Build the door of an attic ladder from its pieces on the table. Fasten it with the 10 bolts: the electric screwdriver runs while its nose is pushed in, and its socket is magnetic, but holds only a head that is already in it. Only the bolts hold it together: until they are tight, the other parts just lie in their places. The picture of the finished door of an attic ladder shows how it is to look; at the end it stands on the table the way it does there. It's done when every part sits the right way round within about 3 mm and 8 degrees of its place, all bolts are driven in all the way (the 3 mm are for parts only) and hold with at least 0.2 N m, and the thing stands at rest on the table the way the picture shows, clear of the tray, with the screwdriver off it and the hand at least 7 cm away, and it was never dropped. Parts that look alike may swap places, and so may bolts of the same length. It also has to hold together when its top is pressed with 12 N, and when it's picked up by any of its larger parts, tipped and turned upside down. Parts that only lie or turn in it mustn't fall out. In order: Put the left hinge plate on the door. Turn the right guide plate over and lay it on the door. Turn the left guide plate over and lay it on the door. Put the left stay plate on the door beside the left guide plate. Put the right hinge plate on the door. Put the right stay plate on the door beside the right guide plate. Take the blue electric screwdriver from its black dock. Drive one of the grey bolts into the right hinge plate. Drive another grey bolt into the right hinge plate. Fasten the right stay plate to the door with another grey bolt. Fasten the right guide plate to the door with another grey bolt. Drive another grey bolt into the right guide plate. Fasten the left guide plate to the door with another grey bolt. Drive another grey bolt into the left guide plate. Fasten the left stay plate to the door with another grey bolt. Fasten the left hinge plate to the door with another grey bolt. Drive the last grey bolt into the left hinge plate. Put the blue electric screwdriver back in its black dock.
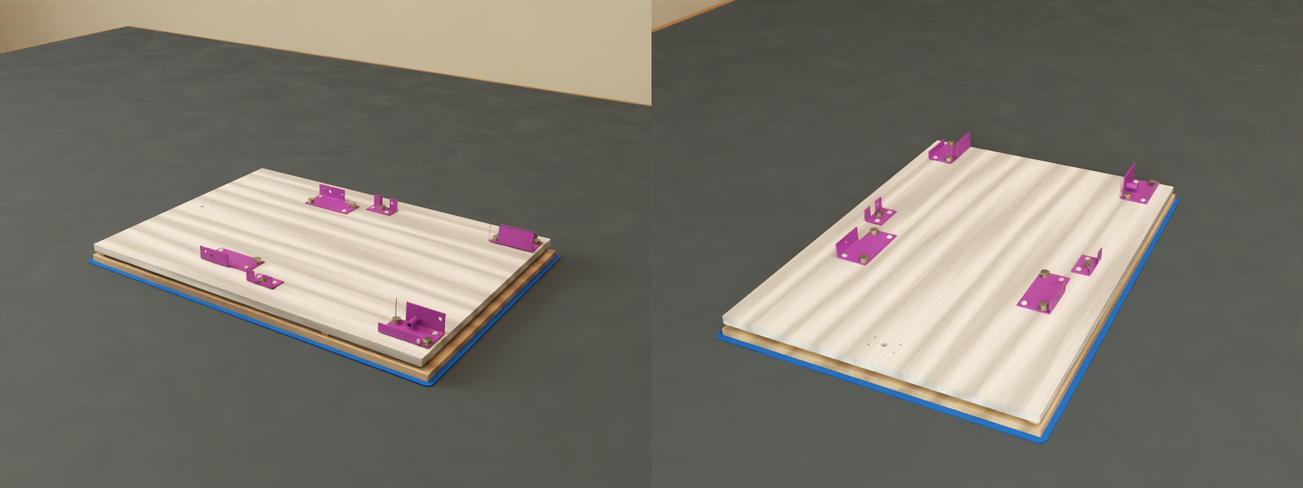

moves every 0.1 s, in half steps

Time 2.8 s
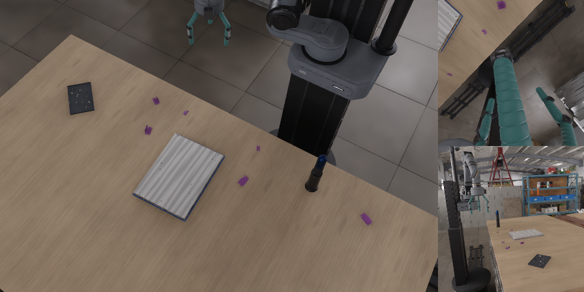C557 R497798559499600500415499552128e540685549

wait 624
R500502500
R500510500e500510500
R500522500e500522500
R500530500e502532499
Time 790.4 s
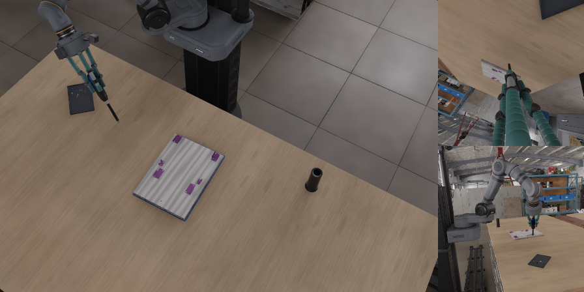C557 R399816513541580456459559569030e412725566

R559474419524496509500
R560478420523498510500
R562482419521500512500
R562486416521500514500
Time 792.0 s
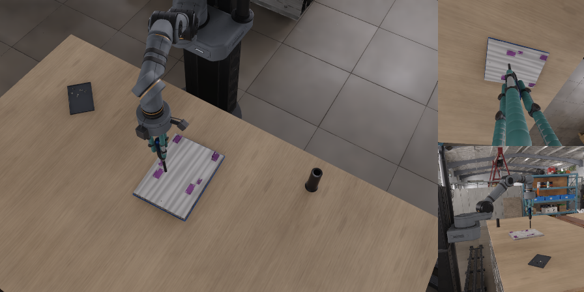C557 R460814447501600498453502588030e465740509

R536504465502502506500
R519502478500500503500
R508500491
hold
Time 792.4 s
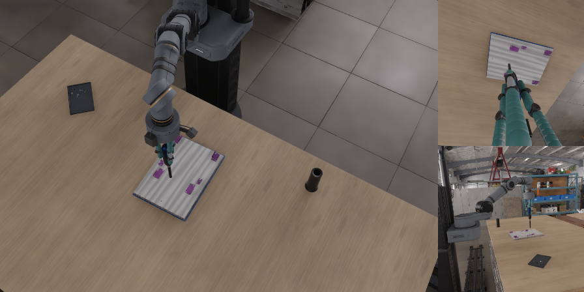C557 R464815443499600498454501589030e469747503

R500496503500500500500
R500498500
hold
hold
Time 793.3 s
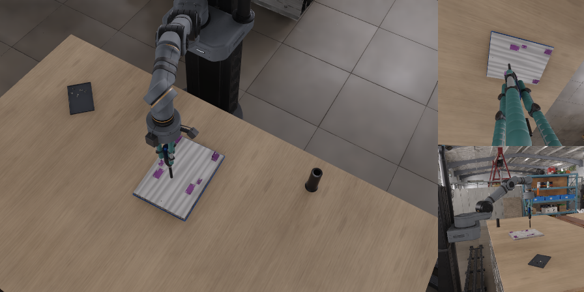C557 R465815442499600498454501589030e472747501

B500541500
B500539500
B500527500
B500511500
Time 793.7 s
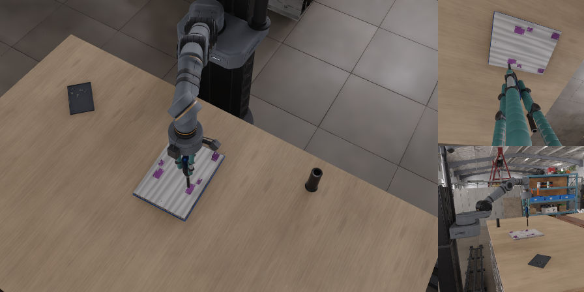C557 R481815433498600499454499589030e486748492

hold
hold
hold
hold
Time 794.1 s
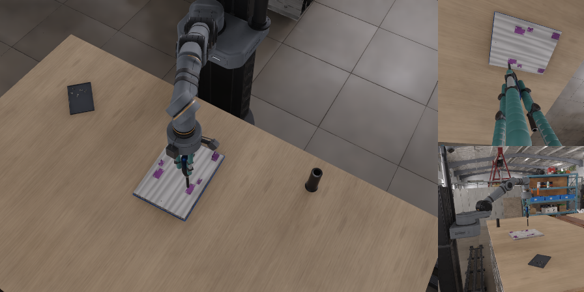C557 R480815433498600499454500589030e485748492

hold
R501498502
hold
hold
hold
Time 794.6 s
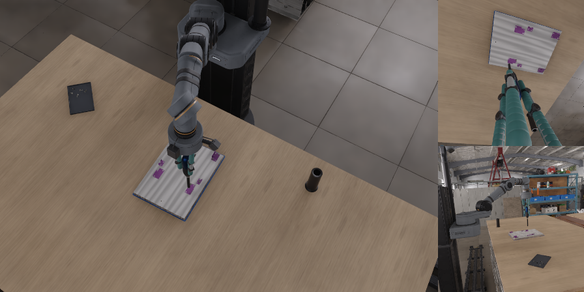C557 R481815433498600499454500589030e486748492

hold
hold
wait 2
R500500500
R498510501
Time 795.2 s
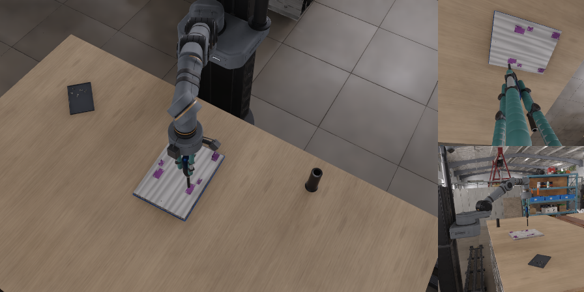C557 R481815433498600499454500589030e486748492

R498520501
R498530501
R498534501
R500526500
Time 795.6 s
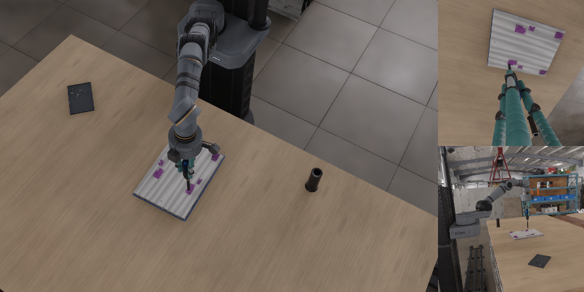C557 R480821433498600499454500589030e485747493

R501516502
R501508502
hold
hold
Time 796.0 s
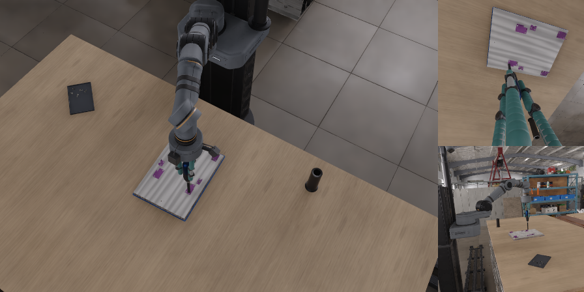C557 R480824433498600499454500589030e486747493

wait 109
R500500500
R499502498502500499500
R499506498
R497506500
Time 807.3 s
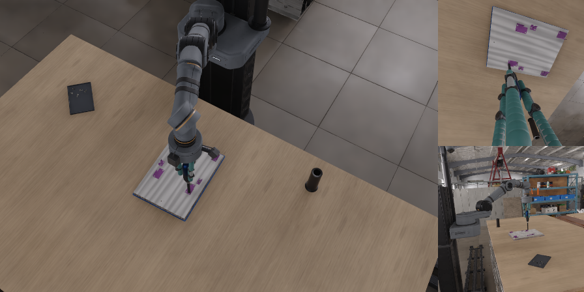C557 R480825433499600500454499589030e485748492

R498504501
R500502500
hold
hold
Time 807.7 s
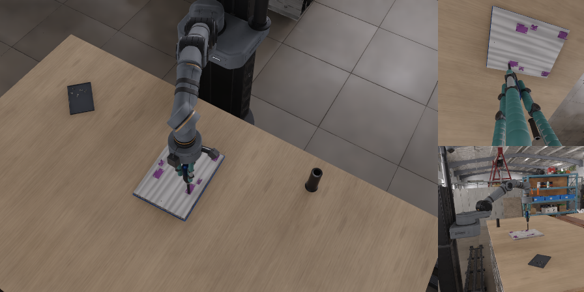C557 R480826433499600500454500589030e485749492

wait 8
R500500500
R500502500
R500504500
R500508500
R500510500
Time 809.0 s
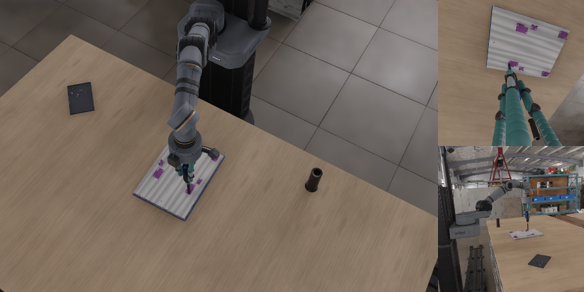C557 R480826433499600500454500589030e485749492

R500510500
hold
R500508500500500500500
hold
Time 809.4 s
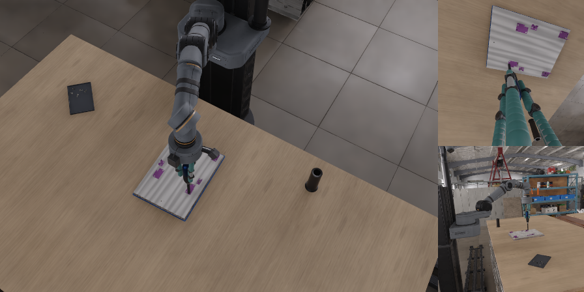C557 R480827433499600499454500589030e485748492

hold
hold
hold
hold
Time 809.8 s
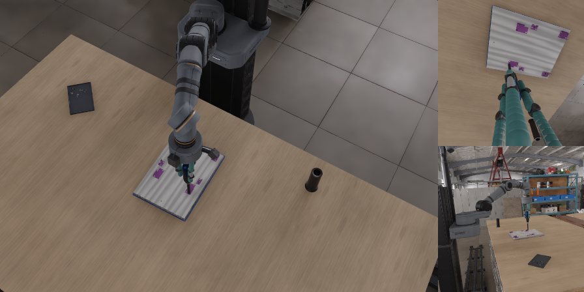C557 R480827433499600499454500589030e485748492

R500508500
hold
R499508498
hold
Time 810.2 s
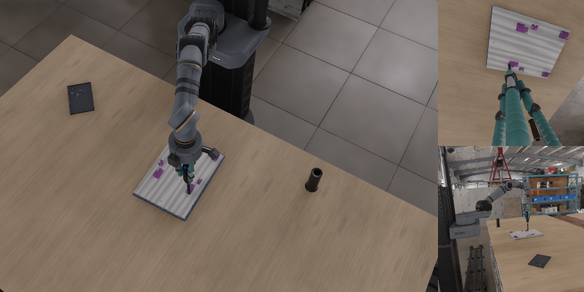C557 R480827433499600499454500589030e485748492

hold
R500508500
hold
R500508497
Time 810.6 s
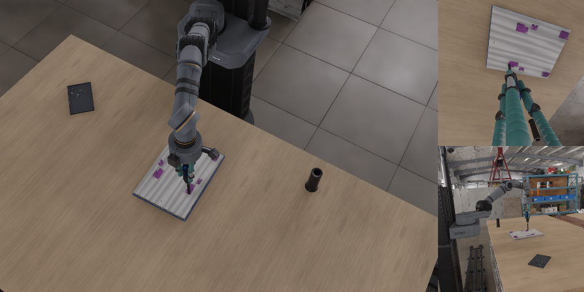C557 R480827433499600499454500589030e485748492

hold
hold
R500508500
hold
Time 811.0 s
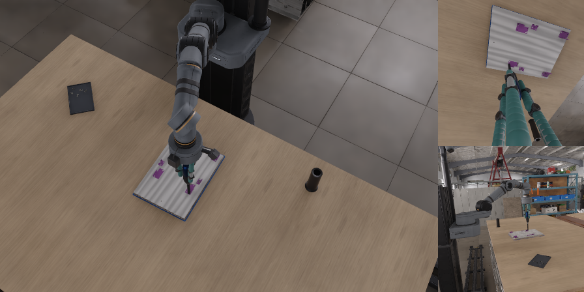C557 R480827433499600499454500589030e485748492

hold
R499508498
R500510500
hold
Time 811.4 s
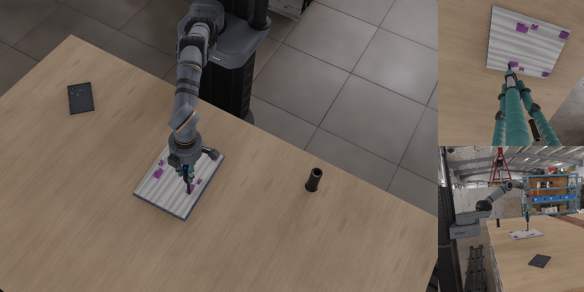C557 R480827433499600499454500589030e485748492

hold
hold
hold
hold
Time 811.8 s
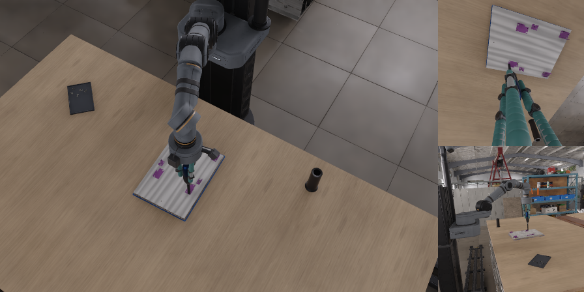C557 R480827433499600499454500589030e485748492

R499510498
hold
hold
hold
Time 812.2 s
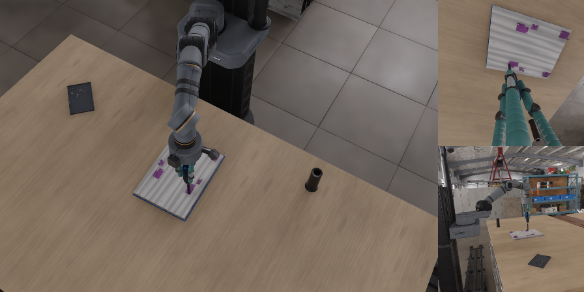C557 R480828433499600499454500589030e485748492

hold
hold
hold
hold
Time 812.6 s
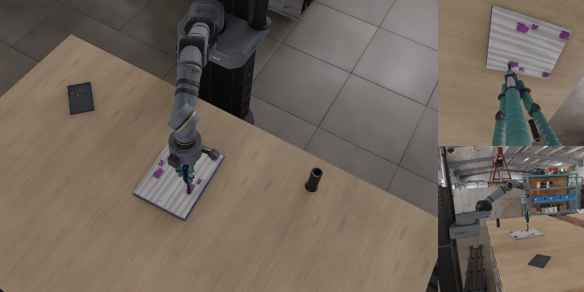C557 R480828433499600499454500589030e485748492

hold
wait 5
R499502498
R499494498
R500480500
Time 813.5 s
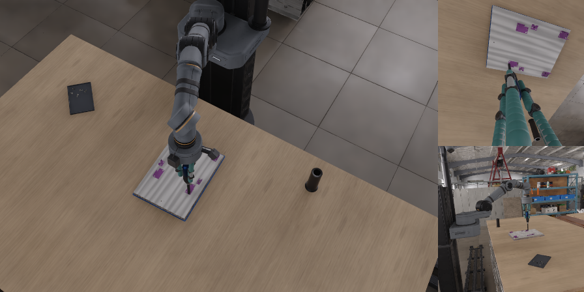C557 R480827433499600500454500589030e485749492

R500460500
R498450501
R500462503
R500480500
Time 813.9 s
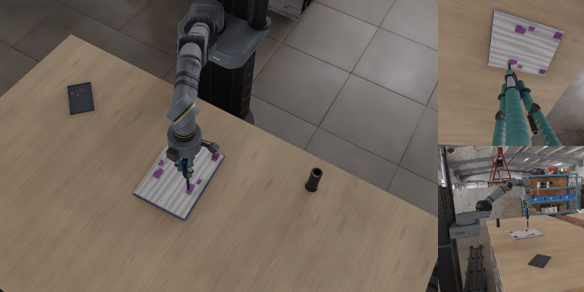C557 R480818433499600499454500589030e485748492

hold
hold
hold
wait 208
R500496500
